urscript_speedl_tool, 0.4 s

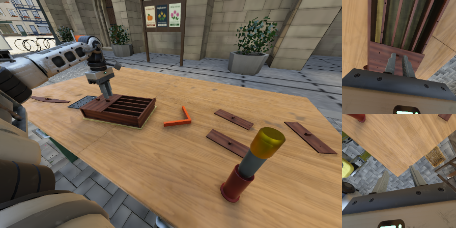R 403 89 19, 0 100 0, 86 0 51, 56. L -309 252 510, 0 100 0, -21 0 -98, 19. Base. Head 30 36. Camera 1119, 0 59 81, 100 0 0

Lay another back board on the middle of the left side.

speedl(in_tool([0.000, 0.000, 0.000, 0.00, 0.00, 0.00]), a=5) # right
rq_move(125) # right
speedl(in_tool([0.210, 0.039, -0.040, -0.01, 0.00, -0.36]), a=5) # left
rq_move(212) # left
set_base([0.000, 0.000, 0.000])
set_head([0.00, 0.00])
